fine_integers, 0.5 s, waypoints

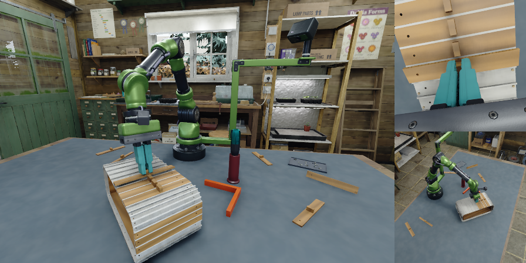R 459 -14 148, 14 14 -98, 72 -69 1, 7. Camera 864 198 366, -95 -17 -26, -18 98 0
45888,-1392,14788,-28100,-12048,-2807,681

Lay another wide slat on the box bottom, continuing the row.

45690,-1516,14315,-28319,-12134,-2342,0
